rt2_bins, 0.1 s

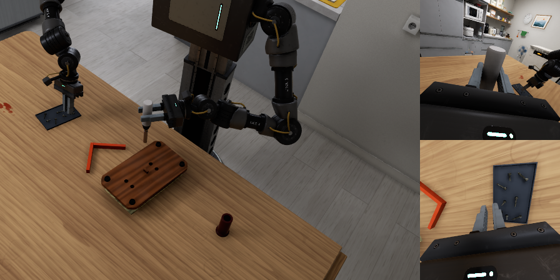R 409 -362 64, 28 10 -96, -18 -97 -15, 13. L 473 3 300, 68 -73 -3, -74 -68 0, 30. Base. Camera 1307 457 1250, -66 -17 -73, -42 89 17

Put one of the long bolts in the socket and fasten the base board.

0 125 119 122 125 140 120 225 128 125 128 128 128 128 255 128 128 128
